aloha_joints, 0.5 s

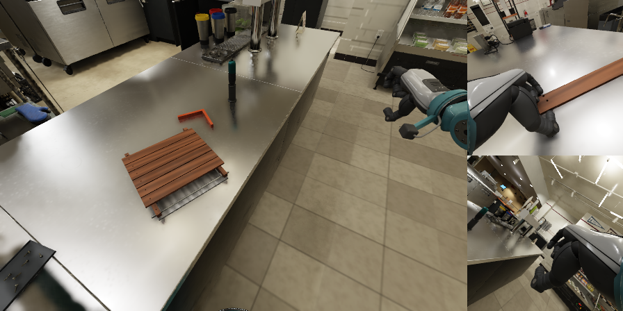R joints 25 43 4 117 30 -55 19, 589 -380 316, 64 0 -77, 77 -1 64, 30, tips 16 16 107, 16 78 108, 6 43 74. L joints 30 38 46 39 -35 -65 112, 275 810 -1, 22 36 -91, 85 -52 0, 30, tips 16 -16 107, 16 -78 107, 6 -43 74. Torso joints 298. Base. Head 0 48. Camera 151 0 591, 67 0 -74, 0 -100 0
[0.522, 0.663, 0.809, 0.686, -0.615, -1.136, 1.953, 0.31, 0.016, -0.016, 0.107, 0.016, -0.078, 0.107, 0.006, -0.043, 0.074, 0.444, 0.750, 0.075, 2.040, 0.520, -0.966, 0.329, 0.31, 0.016, 0.016, 0.107, 0.016, 0.078, 0.108, 0.006, 0.043, 0.074, 0.298, 0.000, 0.000, 0.000, -0.001, 0.839]

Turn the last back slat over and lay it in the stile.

[0.530, 0.669, 0.803, 0.656, -0.620, -1.118, 1.965, 0.24, 0.017, -0.021, 0.106, 0.017, -0.073, 0.107, 0.006, -0.043, 0.074, 0.446, 0.750, 0.074, 2.041, 0.519, -0.967, 0.330, 0.31, 0.016, 0.016, 0.107, 0.016, 0.078, 0.108, 0.006, 0.043, 0.074, 0.298, 0.000, 0.000, 0.000, -0.001, 0.838]
